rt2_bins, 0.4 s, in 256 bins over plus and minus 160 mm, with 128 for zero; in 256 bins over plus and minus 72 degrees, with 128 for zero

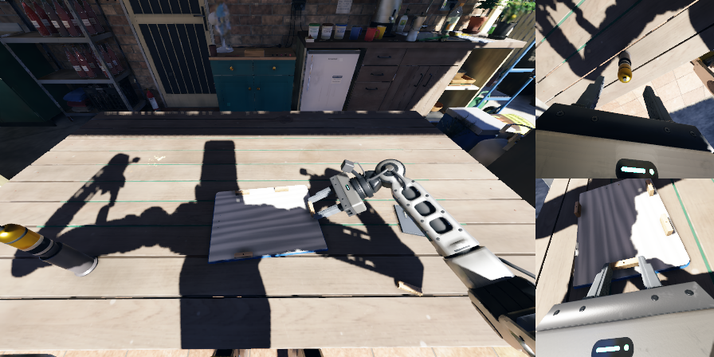R 420 -135 36, -9 79 -60, 99 11 0, 46. L 257 460 241, 0 0 -100, -69 -72 0, 68. Base. Head 1 47. Camera 120 1 481, 68 1 -73, 2 -100 0

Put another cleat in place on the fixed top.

0 128 129 125 128 129 128 170 128 128 128 128 128 128 97 128 128 128 128 128
